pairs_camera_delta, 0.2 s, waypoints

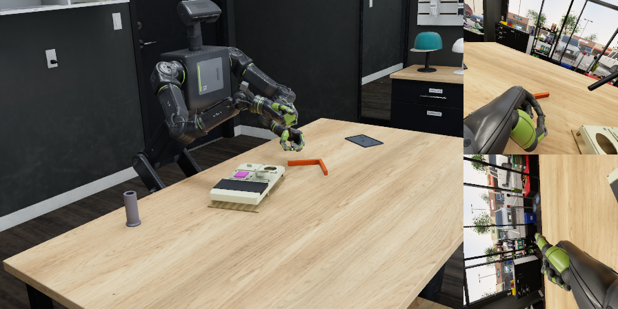R 238 -163 1786, 94 -27 -18, 15 84 -52, 0, tips 64 95 80, 22 32 66, 5 28 63, -11 27 62, -28 39 71. L 237 -11 2065, -7 81 -58, -98 5 19, 0, tips 17 -38 106, 19 -51 108, 7 -44 67, -10 -41 60, -22 -41 55. Base. Camera 731, -6 -94 -32

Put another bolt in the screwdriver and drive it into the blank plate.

R: position x=+0 y=+1 z=+5 rotation rx=+0.1 ry=-0.5 rz=-0.2 thumb thumb_x=+0 thumb_y=+0 thumb_z=+0 index index_x=+0 index_y=+3 index_z=-5 middle middle_x=+0 middle_y=+5 middle_z=-5 ring ring_x=+0 ring_y=+3 ring_z=-5 little little_x=+0 little_y=+0 little_z=-2 | L: position x=+0 y=-1 z=-1 rotation rx=+0.7 ry=+0.6 rz=+1.1 thumb thumb_x=+0 thumb_y=-2 thumb_z=-1 index index_x=+0 index_y=+2 index_z=-1 middle middle_x=+0 middle_y=+0 middle_z=+0 ring ring_x=+0 ring_y=+1 ring_z=+0 little little_x=+1 little_y=+0 little_z=+0
